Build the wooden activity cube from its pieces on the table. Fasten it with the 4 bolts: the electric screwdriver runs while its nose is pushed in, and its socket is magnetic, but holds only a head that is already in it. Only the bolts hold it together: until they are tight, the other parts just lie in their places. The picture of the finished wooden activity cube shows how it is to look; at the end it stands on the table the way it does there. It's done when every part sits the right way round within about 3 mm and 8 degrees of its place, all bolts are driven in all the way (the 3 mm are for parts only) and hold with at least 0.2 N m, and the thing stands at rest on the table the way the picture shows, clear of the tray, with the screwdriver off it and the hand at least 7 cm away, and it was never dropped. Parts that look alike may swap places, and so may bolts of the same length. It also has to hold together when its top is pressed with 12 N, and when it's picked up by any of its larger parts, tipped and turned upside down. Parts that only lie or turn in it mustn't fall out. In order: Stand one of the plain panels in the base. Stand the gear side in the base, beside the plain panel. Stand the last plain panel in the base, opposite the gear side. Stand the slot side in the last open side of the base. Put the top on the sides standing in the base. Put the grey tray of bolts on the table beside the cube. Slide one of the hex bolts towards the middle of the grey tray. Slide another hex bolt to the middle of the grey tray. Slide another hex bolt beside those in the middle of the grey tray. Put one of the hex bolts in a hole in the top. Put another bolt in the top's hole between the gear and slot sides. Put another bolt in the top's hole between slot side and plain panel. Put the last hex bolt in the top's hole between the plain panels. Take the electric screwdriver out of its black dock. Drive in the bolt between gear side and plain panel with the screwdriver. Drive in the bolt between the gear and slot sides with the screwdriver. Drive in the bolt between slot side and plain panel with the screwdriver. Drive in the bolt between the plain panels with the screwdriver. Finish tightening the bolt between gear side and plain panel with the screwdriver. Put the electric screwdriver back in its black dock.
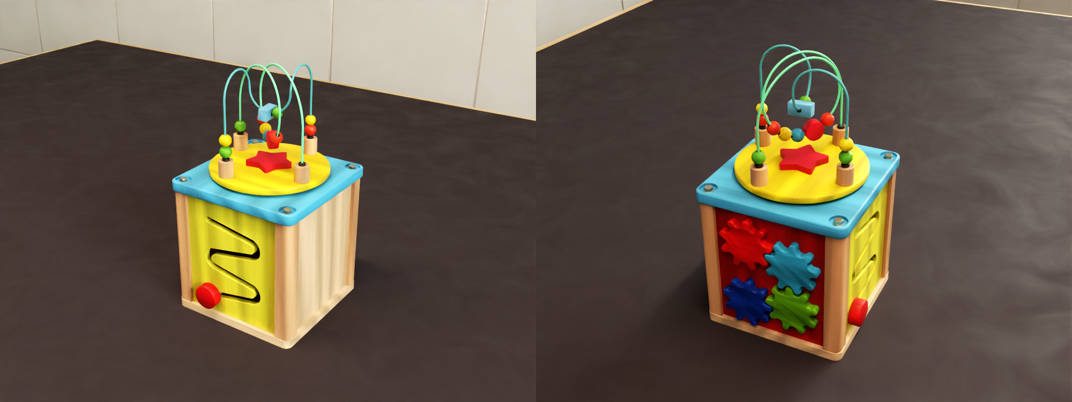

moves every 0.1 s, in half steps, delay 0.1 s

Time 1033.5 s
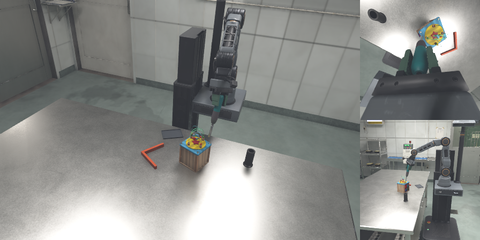C533 R548643509498595468412483455030e572569602

R447484517522500479500
R440490516517500486500
R436494514510500493500
R443498510506500497500
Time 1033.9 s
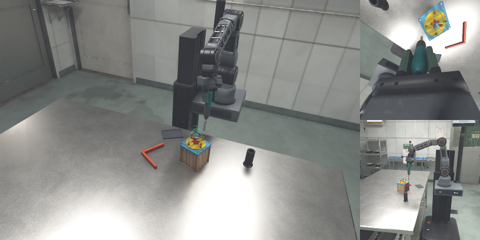C533 R534640513509598480411499454030e568570595

R455498508
R472500505500500500500
R489498503
hold
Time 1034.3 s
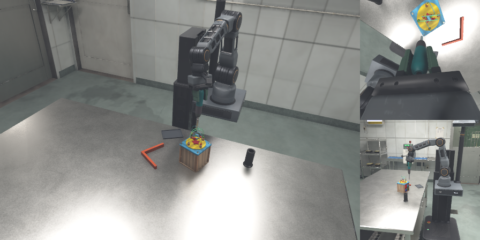C533 R529641513509598481411499454030e566570594

hold
hold
hold
hold
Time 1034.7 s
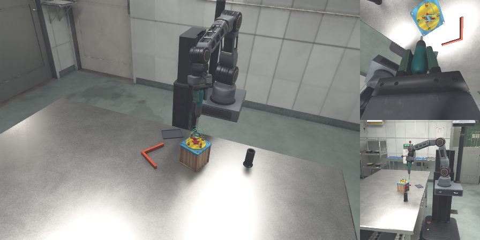C533 R529641513509598481411499454030e566570594

hold
hold
hold
hold
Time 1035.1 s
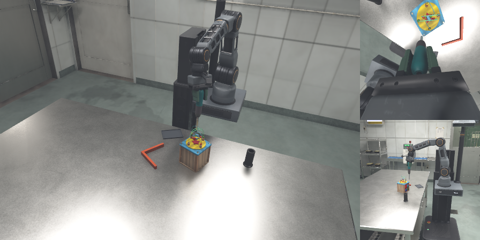C533 R529641513509598481411499454030e566570594

hold
hold
hold
hold
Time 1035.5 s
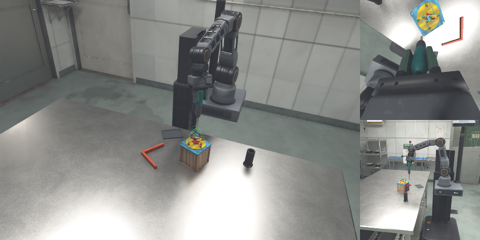C533 R529641513509598481411499454030e566570594

hold
hold
hold
hold
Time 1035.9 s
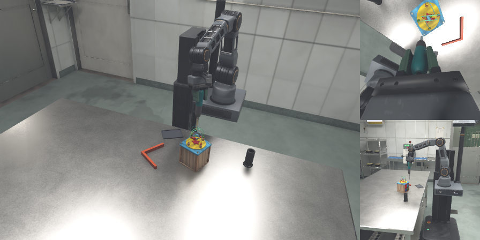C533 R529641513509598481411499454030e566570594

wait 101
R499502499
R493512496
R489522494
R489524494
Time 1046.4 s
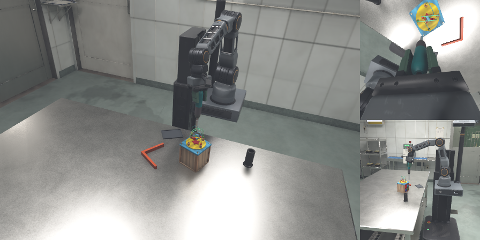C533 R528643512509598481411499454030e565571592

R493518496
R496512496
R497508497
R499508499
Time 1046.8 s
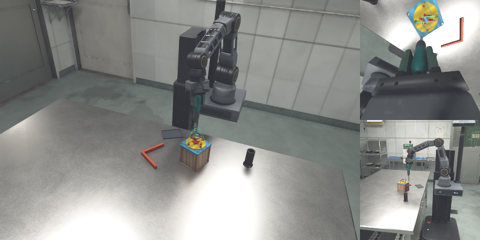C533 R527647511509598481411499454030e564571590

R501508501
R501508501
R500508500
hold
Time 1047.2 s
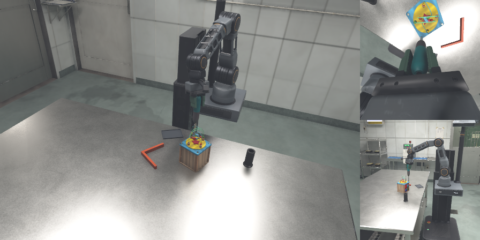C533 R527648512509598481411499454030e563571590

R500506500
hold
hold
hold
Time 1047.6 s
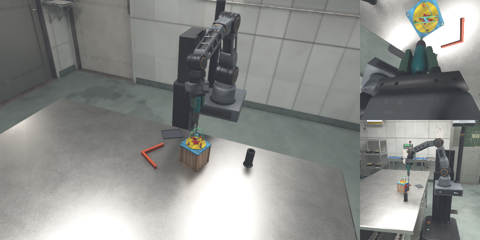C533 R527648512509598481411499454030e563571590

hold
hold
hold
hold
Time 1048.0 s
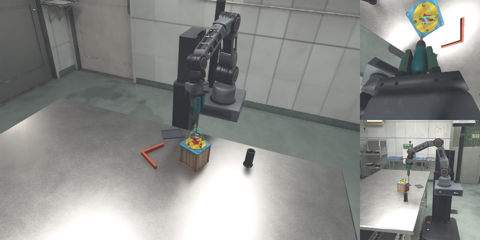C533 R527648512509598481411499454030e563571590

hold
R501506499
hold
R500506497
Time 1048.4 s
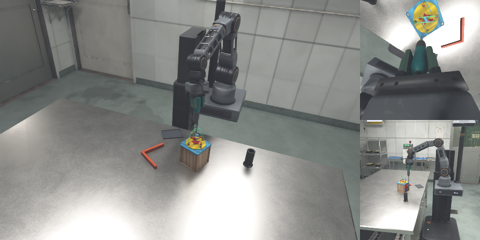C533 R527648512509598481411499454030e563571590

hold
hold
hold
hold
